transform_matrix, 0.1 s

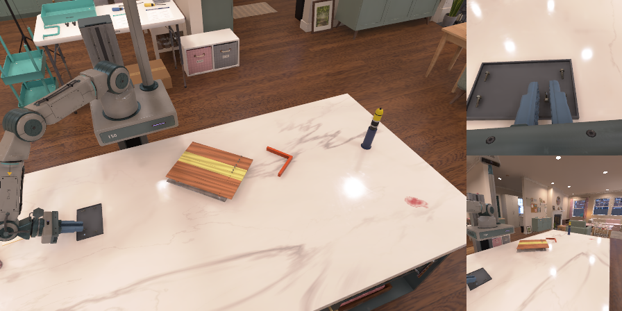R 471 -266 32, 0 87 -50, 100 0 0, 12. Base. Camera 1300 31 1047, -66 26 -70, 38 92 -1
matrix: -0.001 1.000 -0.004 0.471 0.497 0.004 0.868 -0.266 0.868 -0.001 -0.497 0.032; gripper: 0.012
base: 0.000 0.000 0.000

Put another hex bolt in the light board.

matrix: -0.001 1.000 -0.004 0.472 0.497 0.004 0.868 -0.267 0.868 -0.001 -0.497 0.026
